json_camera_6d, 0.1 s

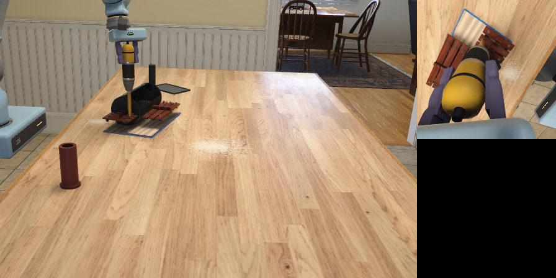R -251 -232 1399, 11 99 7, -87 13 -48, 36. Base. Camera 488, 3 -94 -34
{"arm": {"position": [-0.251, -0.232, 1.399], "rotation": [0.481, 0.010, -0.877, -0.870, 0.128, -0.476], "gripper": 0.036}, "base": [0.000, 0.000, 0.000]}

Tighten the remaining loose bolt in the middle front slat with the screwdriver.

{"arm": {"position": [-0.251, -0.226, 1.398], "rotation": [0.484, 0.028, -0.875, -0.870, 0.129, -0.477], "gripper": 0.000}, "base": [0.000, 0.000, 0.000]}
